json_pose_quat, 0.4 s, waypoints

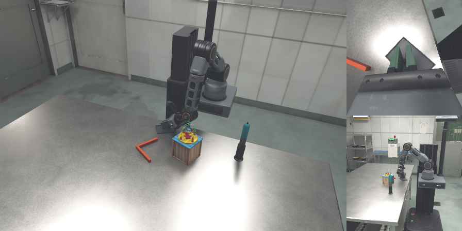R -154 -323 39, -80 10 -60, 12 99 0, 12. Base. Camera 270 -1441 872, -27 80 -54, 94 35 5
{"arm": {"position": [-0.154, -0.323, 0.039], "rotation": [0.448, -0.056, -0.892, -0.028], "gripper": 0.012}, "base": [0.000, 0.000, 0.000]}

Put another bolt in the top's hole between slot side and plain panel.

{"arm": {"position": [-0.158, -0.323, 0.023], "rotation": [0.450, -0.056, -0.891, -0.028], "gripper": 0.011}}
